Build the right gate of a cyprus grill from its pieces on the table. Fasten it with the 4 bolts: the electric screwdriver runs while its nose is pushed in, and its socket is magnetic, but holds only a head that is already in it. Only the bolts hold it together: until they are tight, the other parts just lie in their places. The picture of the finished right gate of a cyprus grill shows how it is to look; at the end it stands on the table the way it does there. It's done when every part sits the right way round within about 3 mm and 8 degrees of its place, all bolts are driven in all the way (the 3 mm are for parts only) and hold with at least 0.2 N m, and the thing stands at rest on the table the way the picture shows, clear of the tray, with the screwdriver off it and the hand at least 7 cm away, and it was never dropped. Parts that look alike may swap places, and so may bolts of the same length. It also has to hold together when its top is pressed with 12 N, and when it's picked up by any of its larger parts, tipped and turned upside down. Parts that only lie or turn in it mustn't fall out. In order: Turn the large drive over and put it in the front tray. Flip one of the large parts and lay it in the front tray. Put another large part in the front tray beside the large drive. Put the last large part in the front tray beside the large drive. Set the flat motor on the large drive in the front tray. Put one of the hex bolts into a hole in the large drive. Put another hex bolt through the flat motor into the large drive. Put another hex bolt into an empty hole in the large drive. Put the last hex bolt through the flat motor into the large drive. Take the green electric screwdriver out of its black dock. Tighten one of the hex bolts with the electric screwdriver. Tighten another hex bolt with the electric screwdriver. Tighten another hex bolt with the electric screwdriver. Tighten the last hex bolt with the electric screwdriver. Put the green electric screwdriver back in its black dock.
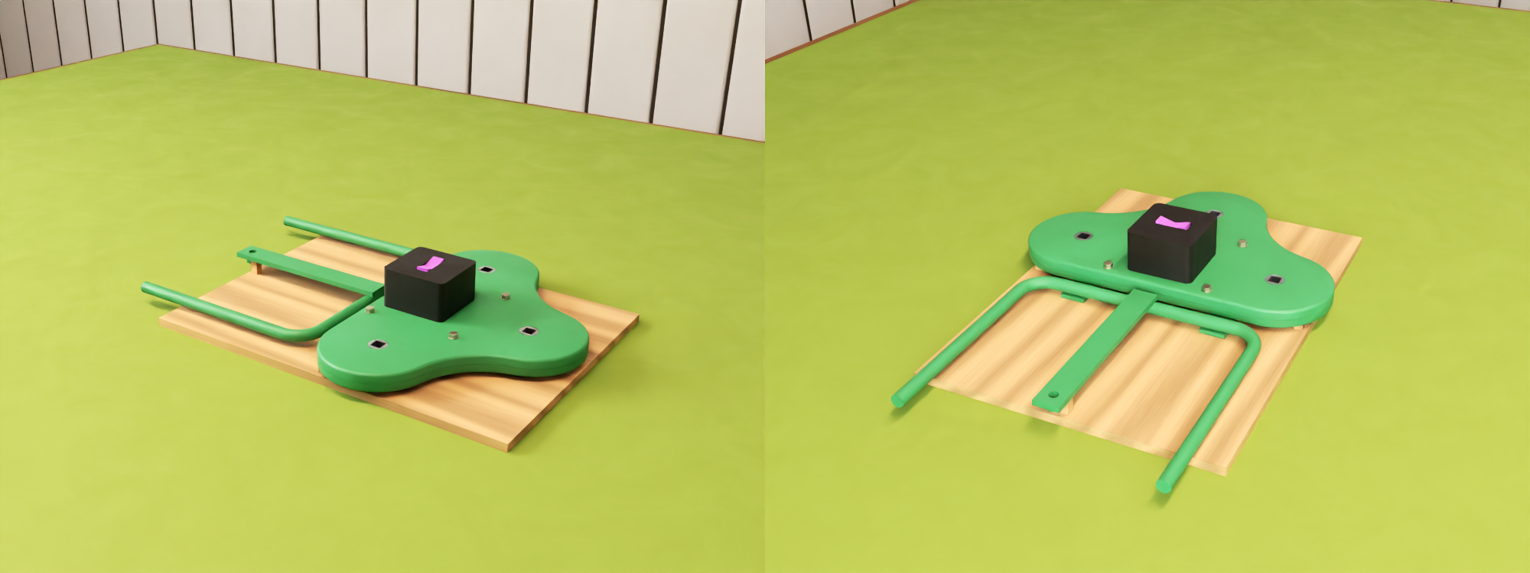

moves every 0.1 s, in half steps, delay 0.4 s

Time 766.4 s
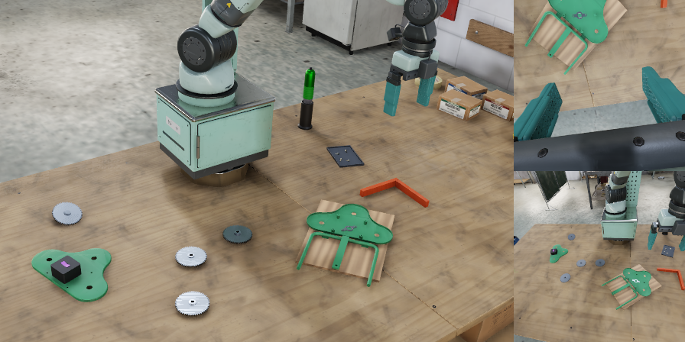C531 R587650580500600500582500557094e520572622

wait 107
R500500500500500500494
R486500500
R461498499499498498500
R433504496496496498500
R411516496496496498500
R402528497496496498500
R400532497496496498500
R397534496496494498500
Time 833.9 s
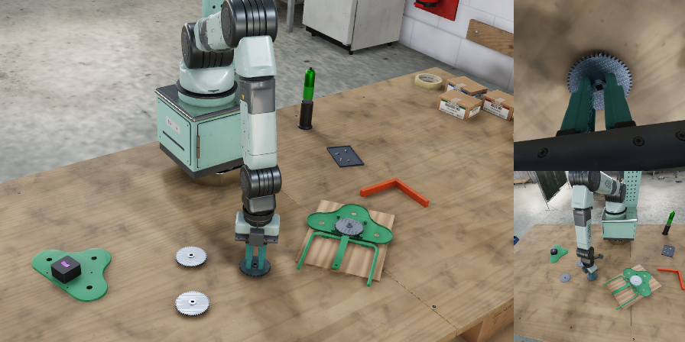C531 R508738546500600500600500496017e498603573

R500502500500500500497
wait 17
R501500502500500500496
R504486507500502500500
R515470516500504500500
R534460533500510500500
R550458553500514500500
R558466567500516500500
R563476574500518500500
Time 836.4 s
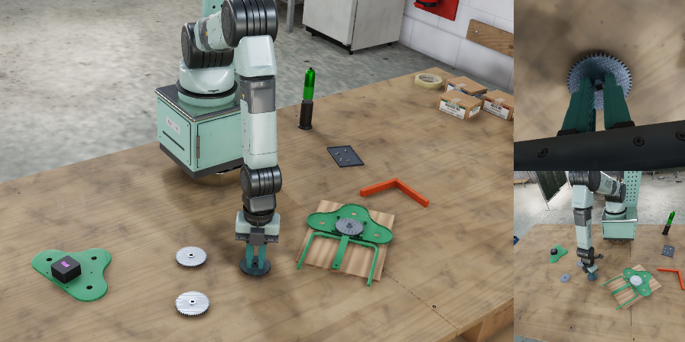C531 R508737547500600500600500495015e498602574

R566482574500520500500
R567484573500520500500
R569486572501518502500
R568490570503518501500
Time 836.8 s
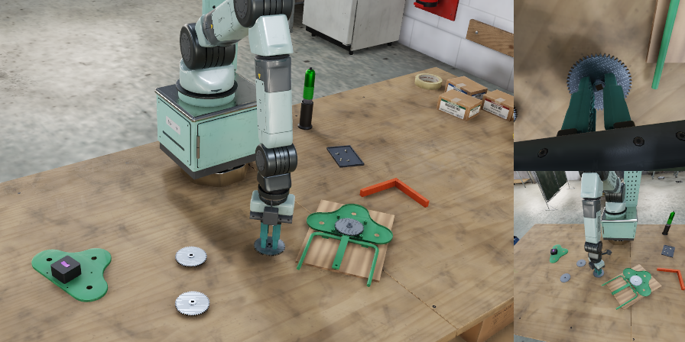C531 R518729557500600500599500486015e506594583

R570496569502518499500
R566504567500518500500
R561518563500516500500
R550530551500514500500
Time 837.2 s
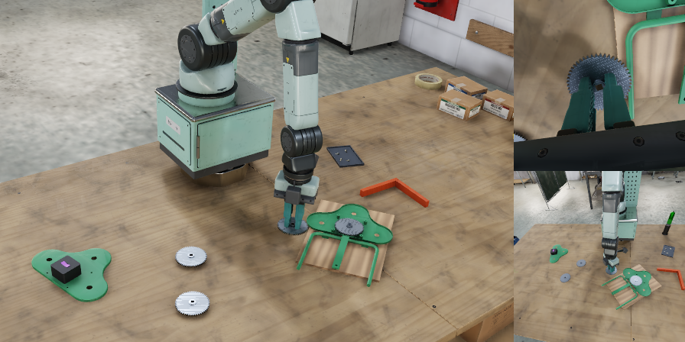C531 R532726573500600500596500472015e519590595

R531532532
R513526516499504498500
R503516508
hold
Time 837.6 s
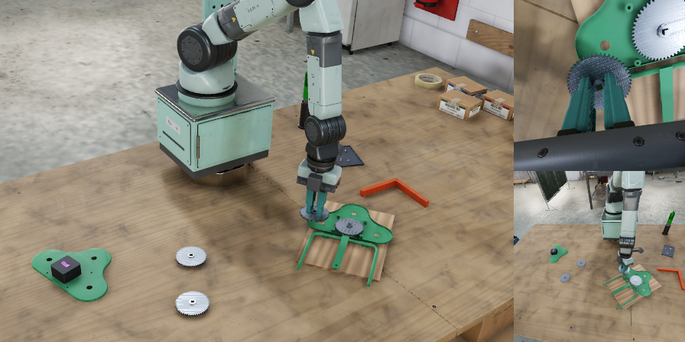C531 R546727587499600500592500460015e531590606

hold
hold
hold
hold
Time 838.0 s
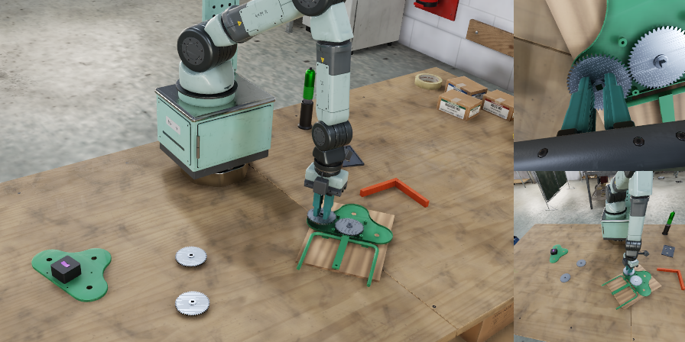C531 R550733591500600500590500456015e536595607

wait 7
R499504498502500503500
R501508497
R500508500501500504500
R500508500
R502506499498498504500
R501506497495496503500
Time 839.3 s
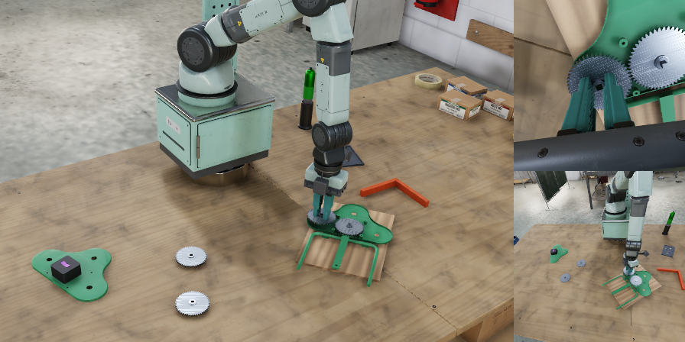C531 R550733591499600500590501456015e536595607

R503504498493496500500
R503502498492498498500
R504500499492500496500
R503500501494502494500
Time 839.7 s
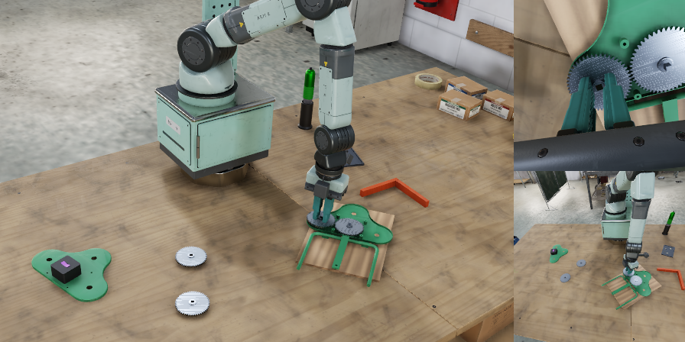C531 R550735591497600500590503456015e539598609

R503500501495508496500
R504502502499514498500
R502504503504508499500
R502504499509498499500
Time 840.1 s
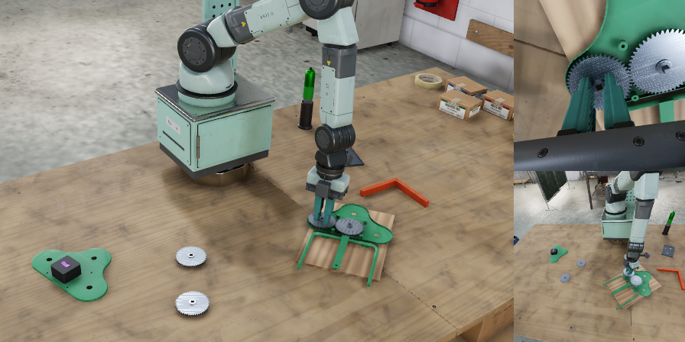C531 R550735591497600494591500458015e540598611

R501502497511492498500
R499500498509492499500
hold
hold
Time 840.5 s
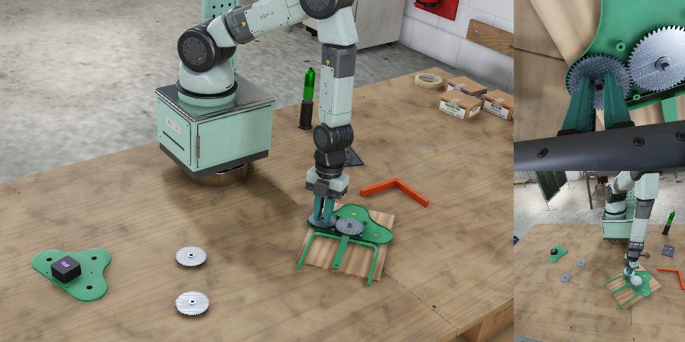C531 R550736591498600494588498452015e540598611

hold
hold
R499500498
hold
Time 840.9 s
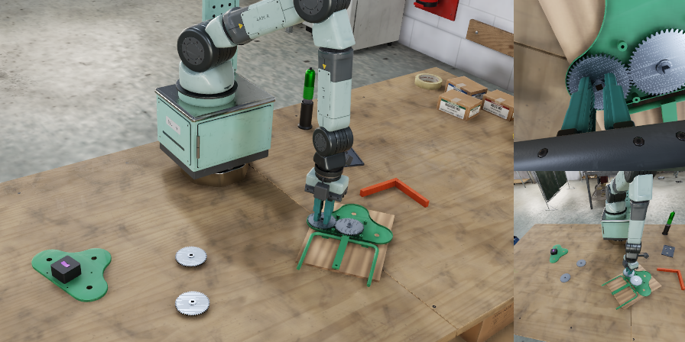C531 R550736591499600500590500456015e537598606

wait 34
R499498498
hold
R499496498
R499498498500500500515
R499500498500500500509
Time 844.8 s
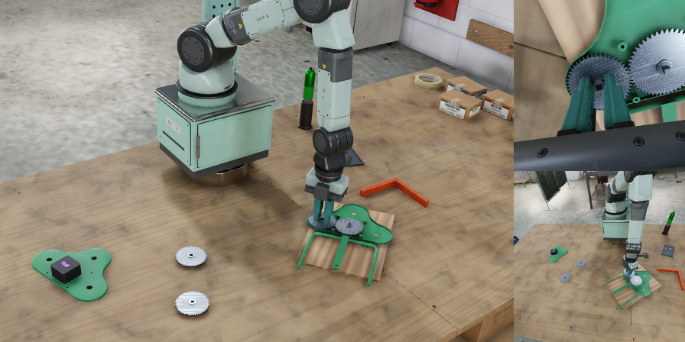C531 R550736591500600500590500456015e537598606

R499500498
hold
R500498500
R496486498
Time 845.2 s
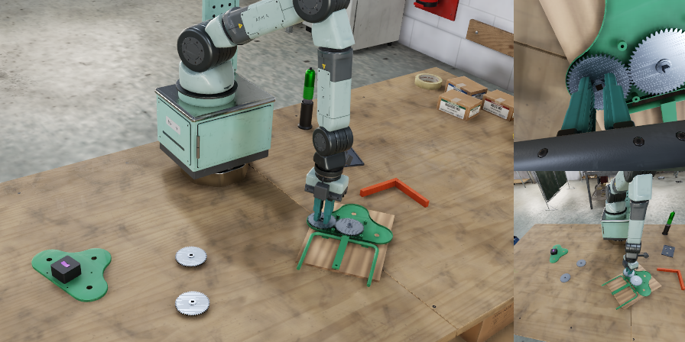C531 R550736591500600500590500456015e537598606

R487470494500498500500
R463458484500492500500
R437458470500486500500
R420468462500482500500
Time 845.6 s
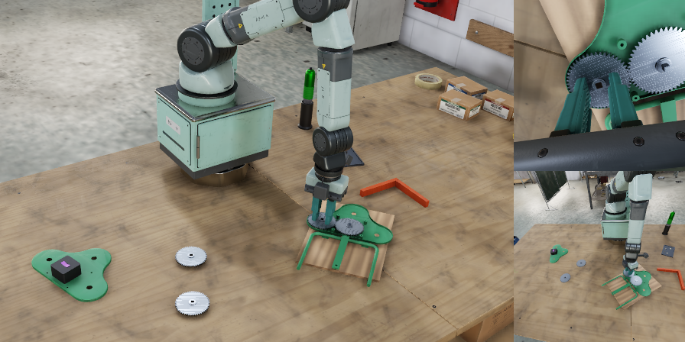C531 R550735591500600500590500456024e537598606

R411480460500482500500
R409488460500482500500
R408492458500480500500
R406494456500480500500
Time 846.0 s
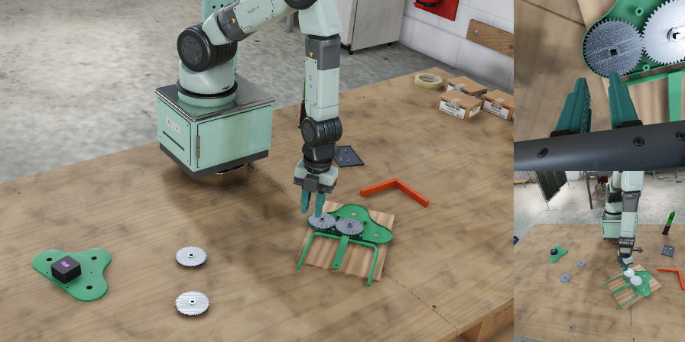C531 R540727586500600500593500463024e529591604

R404496453500482500500
R407494454501482502500
R410492454499482503500
R409490457498480501500
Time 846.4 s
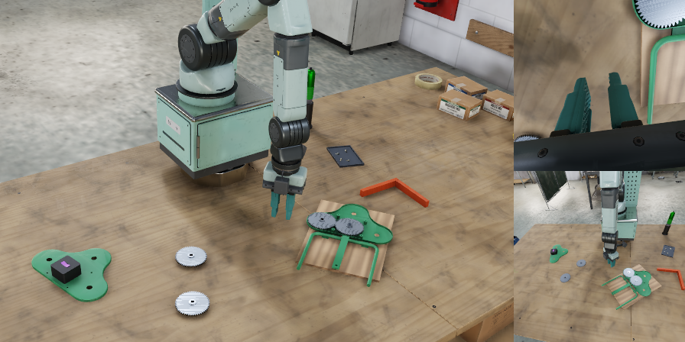C531 R521725577500600500597500477024e514586594

R405492457500480500500
R408496458500482500500
R406502456500482500500
R414514461500482500500
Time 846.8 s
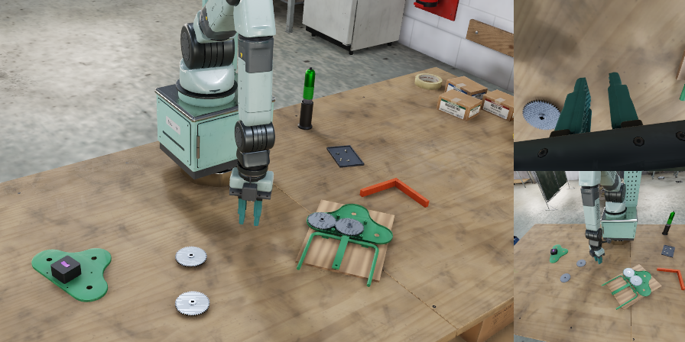C531 R501723567500600500600500490024e497585586

R426526465500484500500
R450534475500488500500
R468532485498494501500
R486520493498498501500
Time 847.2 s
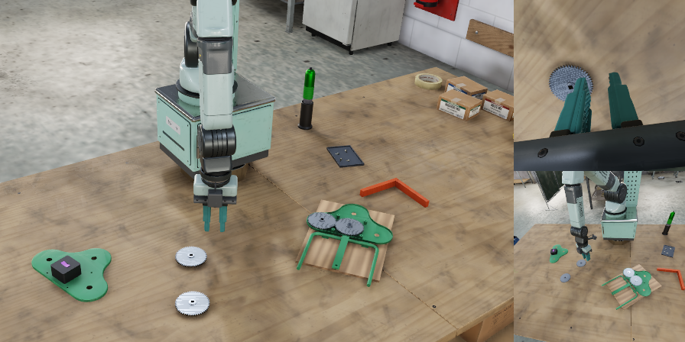C531 R481723558500600500600500504024e479585582

R496508498
hold
hold
hold
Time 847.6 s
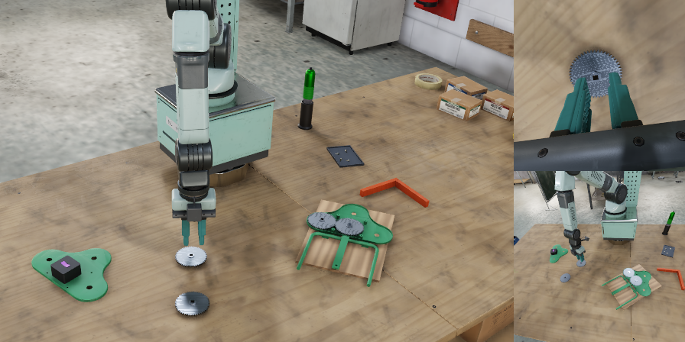C531 R472729554500600500599500512024e469592577

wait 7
R500504500500500500496
R498516497
R496530493
R494532494
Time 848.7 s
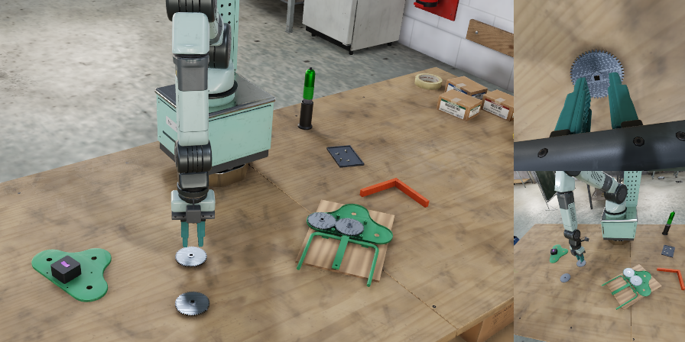C531 R472730554500600500599500512024e469592576

R496526498
R499516498
R500510500
R500506500
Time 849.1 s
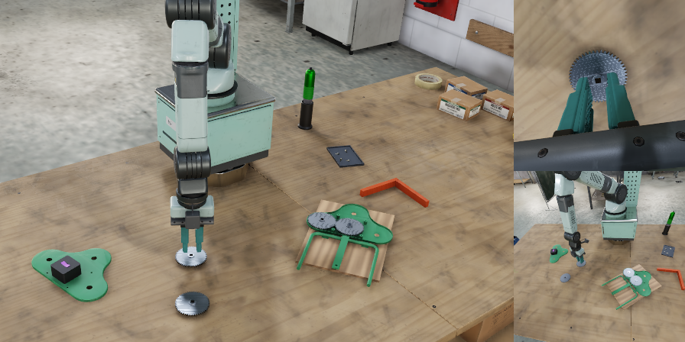C531 R471734553500600500599500512020e469595574

hold
hold
R500500500500500500496
hold
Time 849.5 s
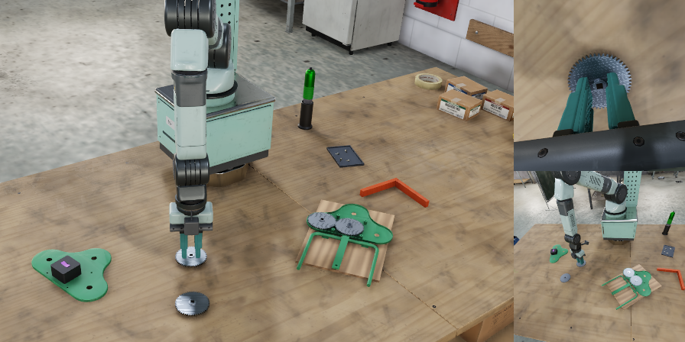C531 R471737552500600500599500512020e469599572

hold
hold
hold
R500502500
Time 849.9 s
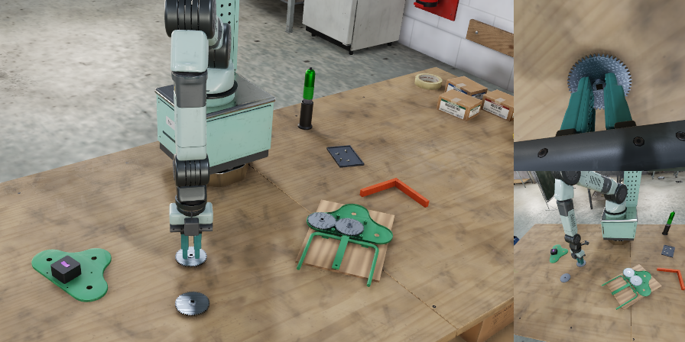C531 R471738552500600500599500512016e469599571

R498504501
R500504500
R500502500
R500502500500500500496
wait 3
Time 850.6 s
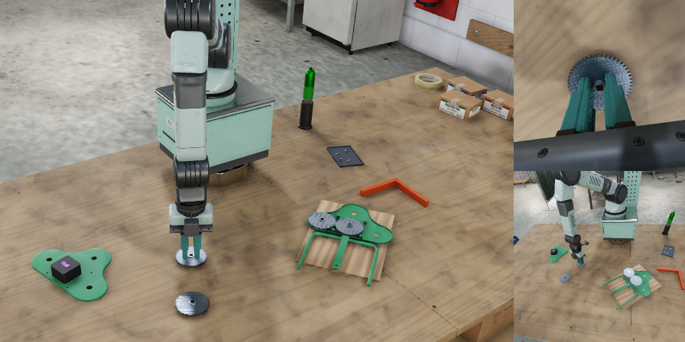C531 R471738552500600500599500512016e469600571

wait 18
R504494502500500500506
R511478505
R529464515500502500500
R555458529500506500500
R579462539500510500500
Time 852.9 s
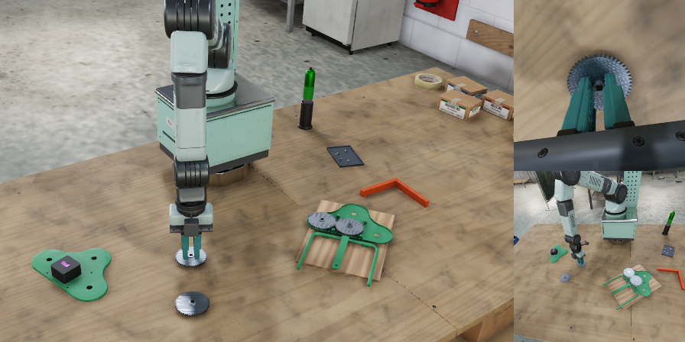C531 R471738552500600500599500512015e469600571

R592474542500510500500
R597486546502510499500
R595492550502510499500
R596492552500510500500
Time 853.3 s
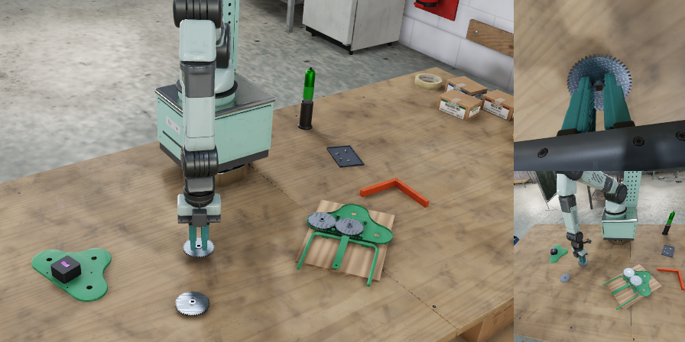C531 R477732556500600500600500510015e474594575

R598490550500510500500
R599490548500510500500
R596492547500510500500
R597494549500510500500
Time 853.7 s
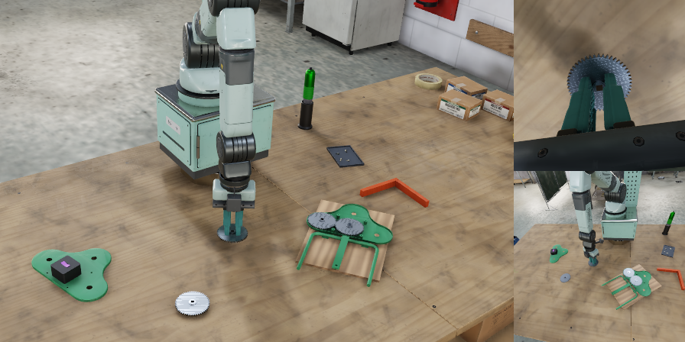C531 R497728565500600500600500502015e492589581

R598494550502510499500
R599494552502510499500
R599494548500510500500
R600494549500510500500
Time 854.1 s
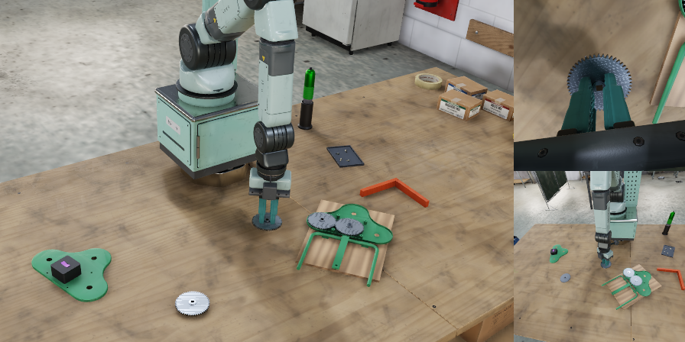C531 R517726576500600500600500495015e510587590

R597494549499510498500e552506561
R597496549499510498500
R596500547500510500500
R592512542500510500500
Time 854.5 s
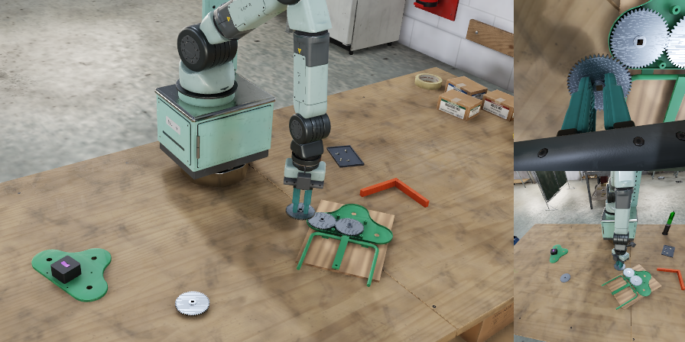C531 R538725587500600500599500487015e526588603

R582526534500508500500
R565536529500506500500
R539532515
R519524507501502497500
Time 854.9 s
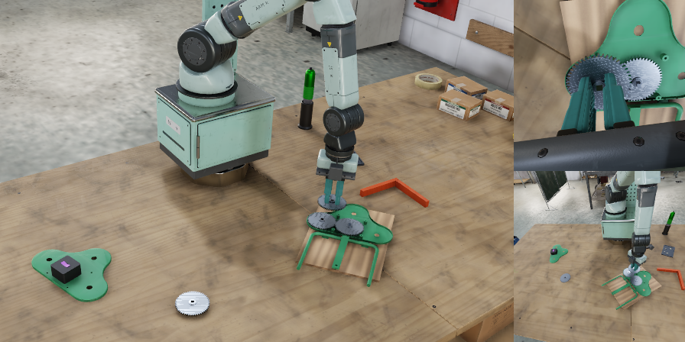C531 R559725597500600500598500480015e537590617

hold
hold
hold
hold
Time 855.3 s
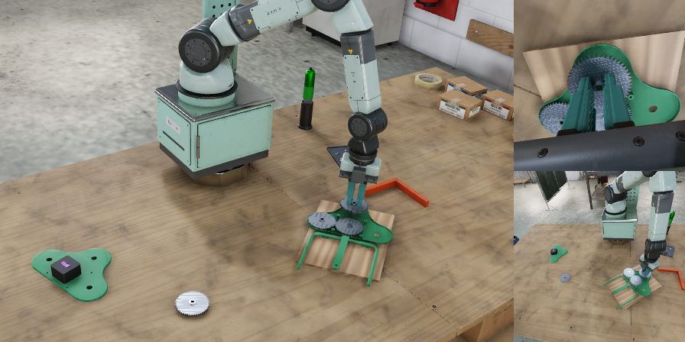C531 R572731603499600500597501475015e546598624

R500500500
hold
hold
hold
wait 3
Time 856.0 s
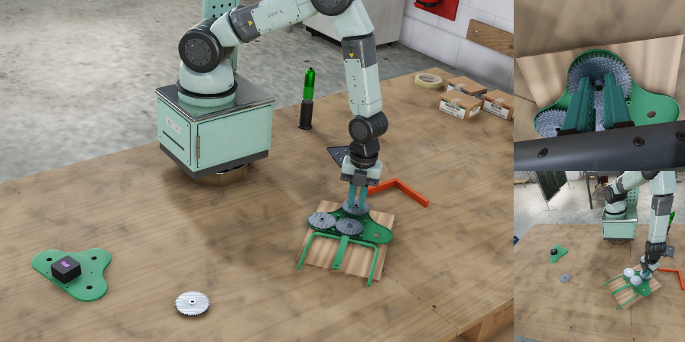C531 R573733603500600500597500475015e547599623

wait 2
R500502500501500502500
R498508501503500501500
R498510501
R498508501503500498500
R498506501504498502500
R497506499503498505500
R498504497500498507500
R498502494498498508500
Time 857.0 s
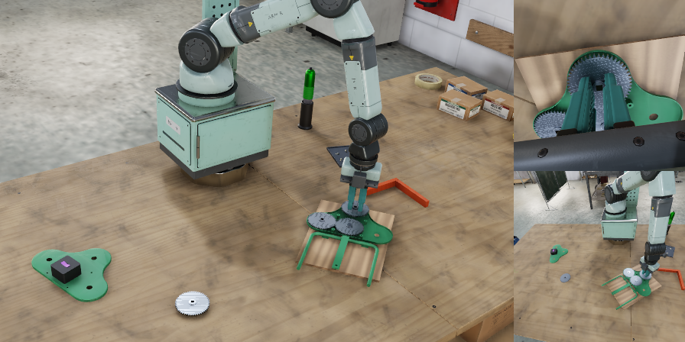C531 R573734603500600501597500474015e547600622

R501500497496500508500
R501500497494502506500
R501500497496506505500
R502502496497512502500
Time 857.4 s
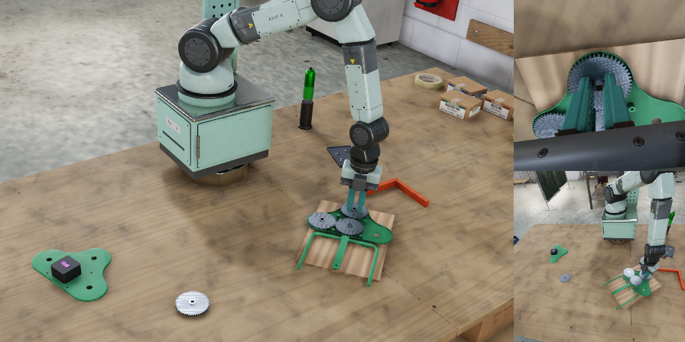C531 R572735603497600503597503476015e548602621

R502504496498508497500
R499504498499500491500
R499502498498494489500
R499500498499494491500
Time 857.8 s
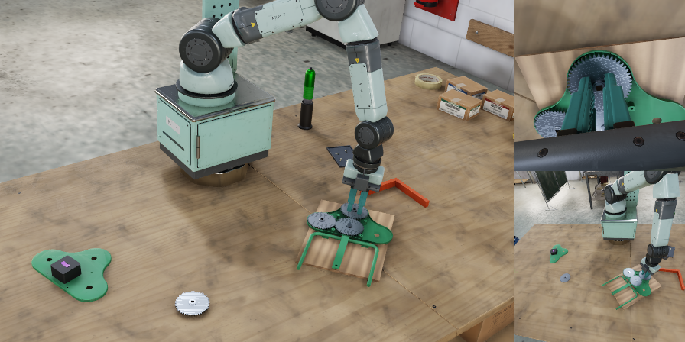C531 R573735603492600501596507474015e550603625

hold
R500500500499498498500
hold
hold
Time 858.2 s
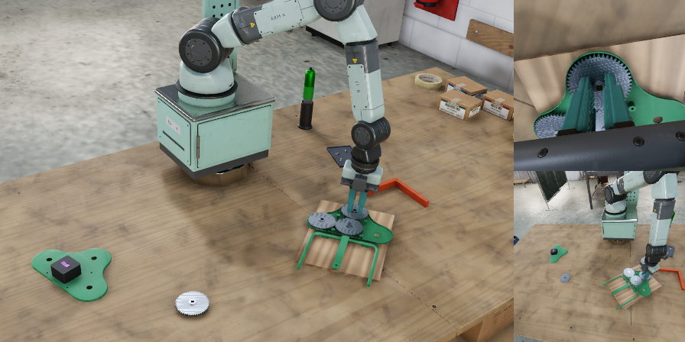C531 R573736603497600500596503472015e549603624

hold
hold
hold
hold
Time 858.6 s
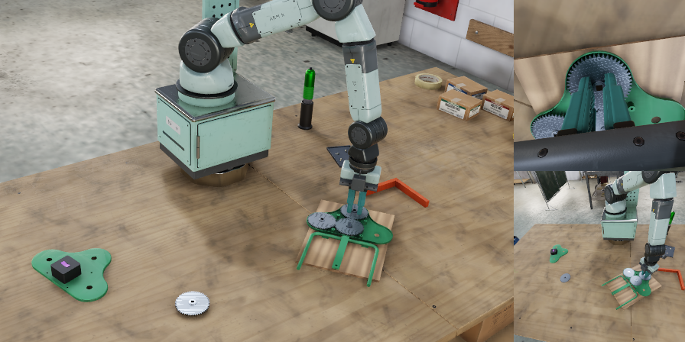C531 R573736603499600499597500474015e548602622

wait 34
R500498500
R500496500
hold
R500500500502500499515
R500500500502500499509
R500500500500500500500
hold
R496490498
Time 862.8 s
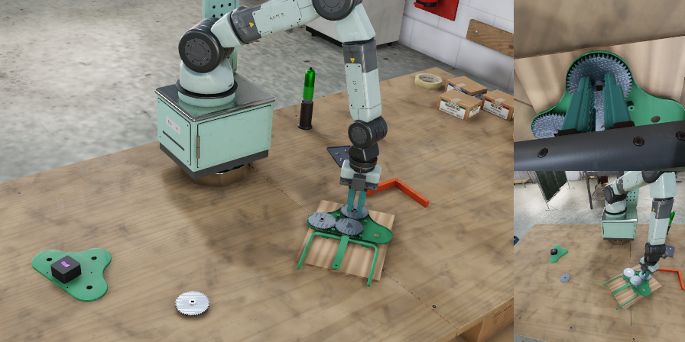C531 R573736603499600499597500474015e548602623

R490474492
R473460477500498500500
R449458455500494500500
R429464436500492500500
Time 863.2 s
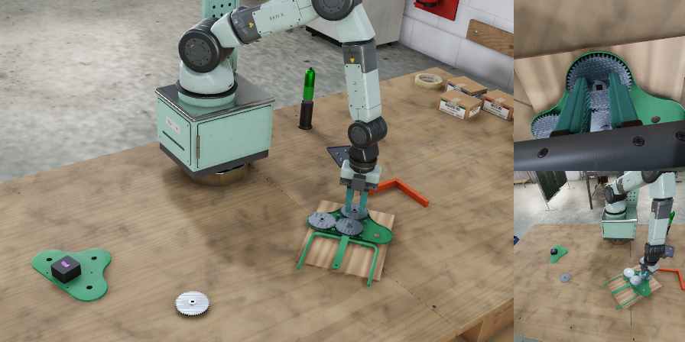C531 R573736603500600500597500474024e548602622

R423480431500492500500
R422490429500492500500
R417494425501492502500
R417496425501492502500
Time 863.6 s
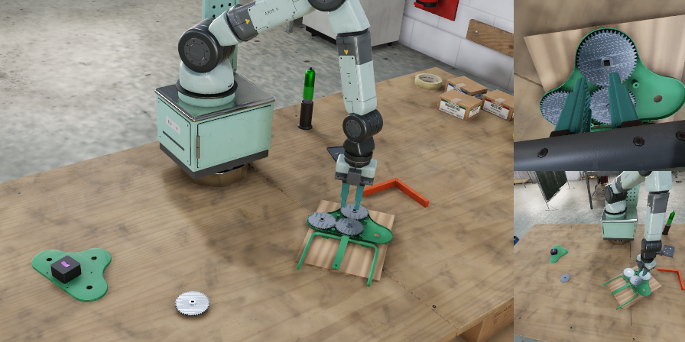C531 R567728597500600500597500476024e542595619

R418496427500492500500
R419496424500492500500
R418496422500492500500
R418494422498492501500
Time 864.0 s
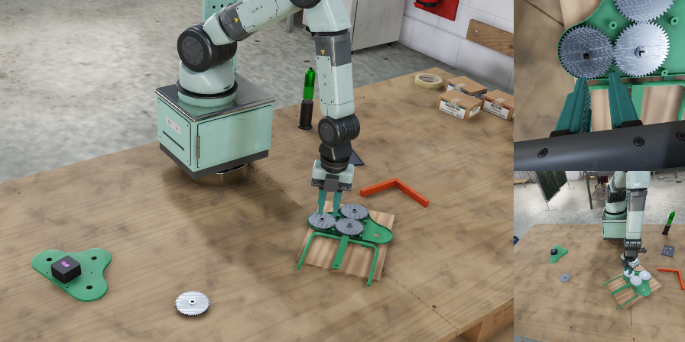C531 R550725582500600500598500482024e531591605

R414494425498492501500
R414494425500492500500
R416496424500492500500
R419498424500492500500
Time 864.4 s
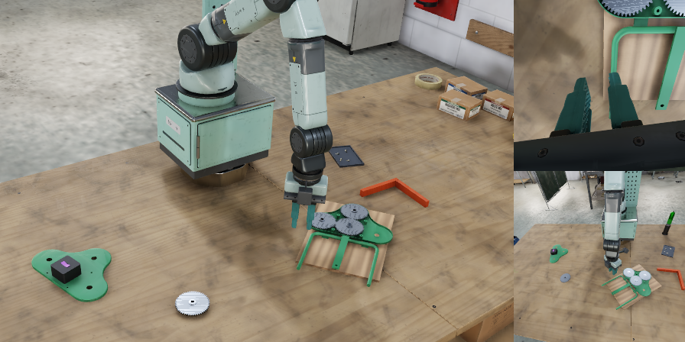C531 R533724566500600500599500488024e517590593

R420498423500492500500
R420496426500492500500
R417494425500492500500
R415496426498492501500
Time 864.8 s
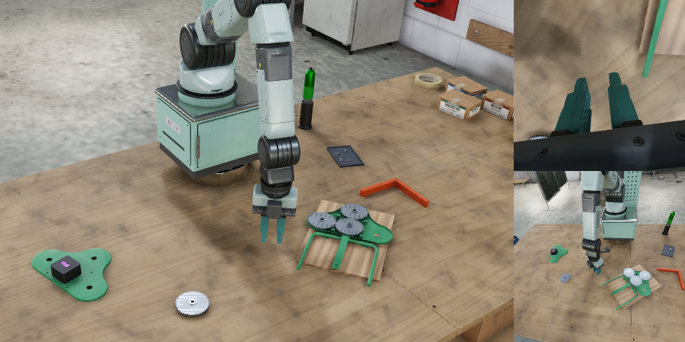C531 R515723550500600500600500494024e502591583

R415498426498492501500
R420508430500492500500
R427522433500494500500
R441532443500494500500
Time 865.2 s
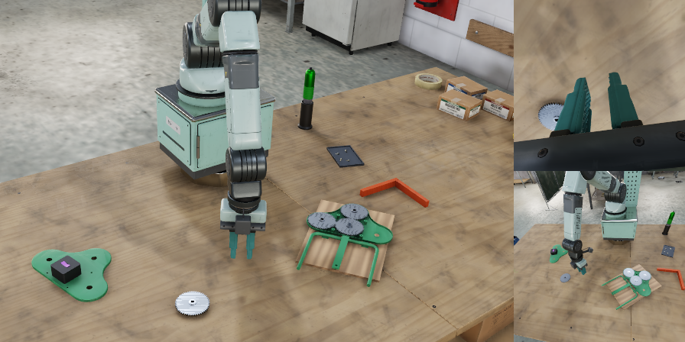C531 R497723534500600500600500501024e488595576

R461534463e467544479
R479526483
hold
R499504498
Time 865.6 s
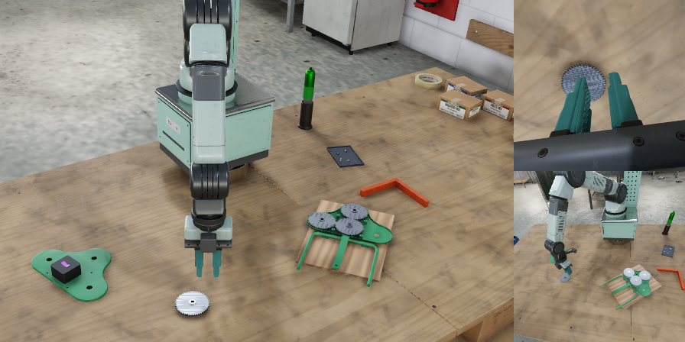C531 R480724519500600500600500506024e476602570

hold
hold
hold
hold
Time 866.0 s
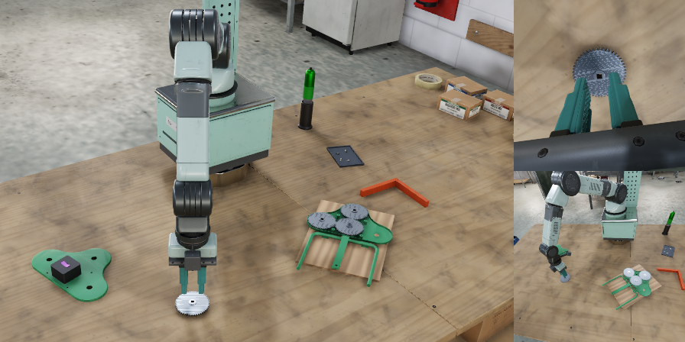C531 R475730514500600500600500508024e471609567

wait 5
R500500500500500500496
R499512498
R497528495
R498534497
R499528498
R502518499
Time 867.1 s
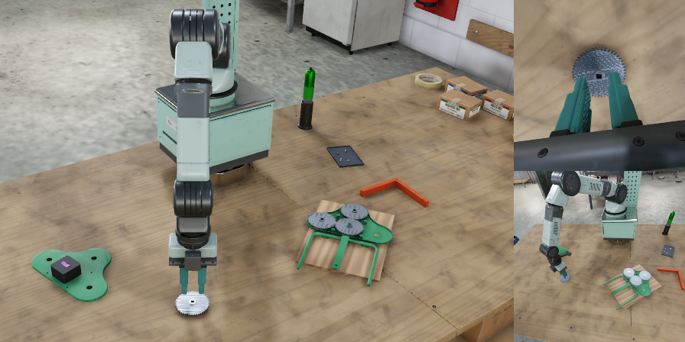C531 R475730514500600500600500508024e472609567

R501514502
R501508502
hold
R500500500500500500496
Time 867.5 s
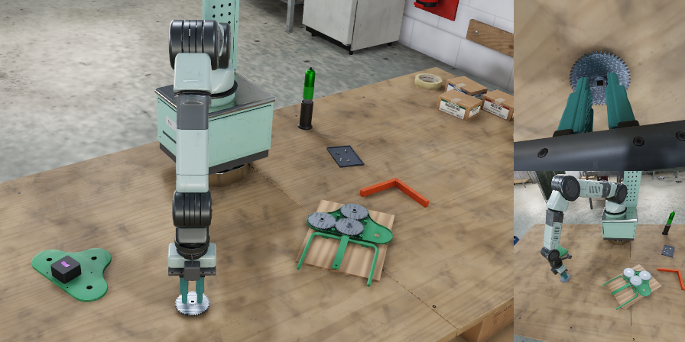C531 R475736513500600500600500508020e471614565

hold
hold
hold
hold
